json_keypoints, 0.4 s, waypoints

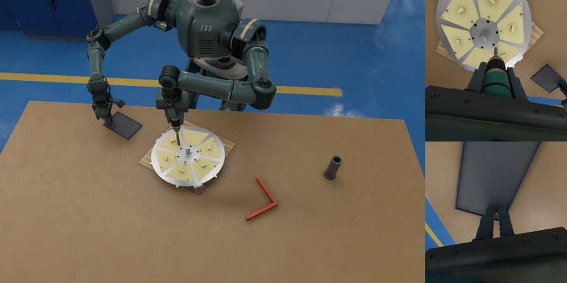R 497 -199 20, 1 0 -100, 84 54 0, 12. L 448 147 206, 0 0 -100, 42 -91 0, 36. Base. Camera 1065 728 1173, -50 -34 -80, -56 83 0
{"right": {"points": [496.1, -198.6, 140.4, 483.8, -207.7, 20.3, 510.4, -190.6, 20.5]}, "left": {"points": [447.4, 145.9, 326.2, 459.4, 121.2, 206.1, 436.1, 171.9, 206.3]}, "base": [0.0, 0.0, 0.000]}

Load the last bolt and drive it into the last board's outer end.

{"right": {"points": [496.4, -199.1, 136.0, 484.1, -208.1, 15.9, 510.8, -191.0, 16.1]}, "left": {"points": [447.1, 145.8, 327.5, 456.4, 127.2, 207.5, 438.7, 165.6, 207.6]}, "base": [0.0, 0.1, 0.000]}
